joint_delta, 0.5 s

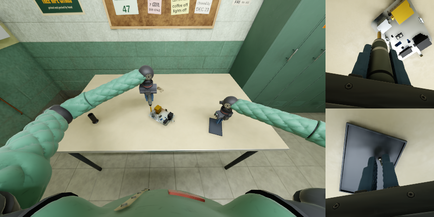R joints 43 68 -65 110 68 -77 -151, 635 -447 27, -1 0 -100, 20 -98 0, 11. L joints 60 35 -65 110 67 -103 67, 719 84 199, 3 0 -100, 0 -100 0, 29. Torso joints 734. Base. Head -1 47. Camera 143 -4 732, 67 -1 -74, -1 -100 0

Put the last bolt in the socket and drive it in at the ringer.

R500519505524508497505499 L500500500500500500500471 B500500500
